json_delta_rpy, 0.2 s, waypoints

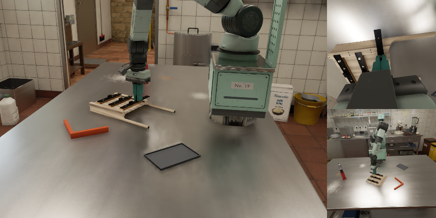R 398 -30 49, 0 0 -100, -92 38 0, 5. Camera 167 1158 469, 9 -93 -36, -99 -11 3

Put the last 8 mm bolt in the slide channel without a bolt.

{"arm": {"position": {"x": 0.9, "y": -0.6, "z": -3.0}, "rotation": {"roll": 0.0, "pitch": -0.1, "yaw": -10.6}, "grip": 0.06}}
